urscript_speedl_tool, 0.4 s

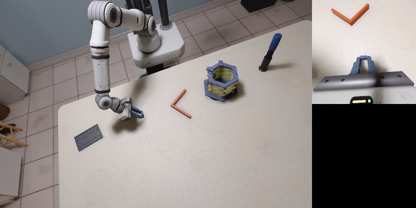R -245 896 484, 59 80 3, 5 1 -100, 20. Base. Camera 937, -15 85 51, 98 17 0

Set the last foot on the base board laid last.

speedl(in_tool([0.019, 0.008, -0.006, 0.07, -0.69, 0.44]), a=5)
rq_move(228)
set_base([0.000, 0.000, 0.000])
